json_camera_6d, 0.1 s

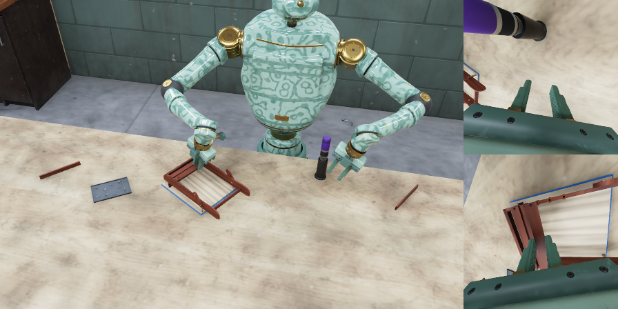R -132 37 1675, -19 60 77, 69 64 -33, 18. L 389 71 1607, -36 66 66, 80 58 -14, 36. Base. Camera 1214, 0 -76 -65
{"right": {"position": [-0.132, 0.037, 1.675], "rotation": [0.695, -0.472, 0.543, 0.693, 0.641, -0.329], "gripper": 0.018}, "left": {"position": [0.389, 0.071, 1.607], "rotation": [0.474, -0.483, 0.736, 0.803, 0.580, -0.137], "gripper": 0.036}, "base": [0.000, 0.000, 0.000]}

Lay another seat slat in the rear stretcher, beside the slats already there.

{"right": {"position": [-0.131, 0.038, 1.675], "rotation": [0.695, -0.471, 0.543, 0.693, 0.639, -0.333], "gripper": 0.013}, "left": {"position": [0.441, 0.078, 1.611], "rotation": [0.519, -0.477, 0.709, 0.804, 0.555, -0.214], "gripper": 0.036}, "base": [0.000, 0.000, 0.000]}
